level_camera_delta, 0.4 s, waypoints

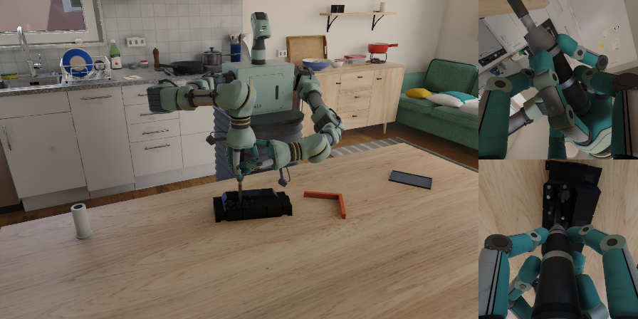R 1 467 949, 1 100 1, 26 -1 97, 23, tips 0 -21 146, 18 9 146, -16 8 144. L 5 432 956, -98 10 -16, 16 0 -99, 30, tips 0 29 145, 15 -13 143, -16 -13 143. Base. Camera 625, 0 41 91, 100 1 0

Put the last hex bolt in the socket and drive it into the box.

R500500501501500499486t502523488i473480480m519488487 L498500500500500500470t500478490i479516486m521516487 B500500500
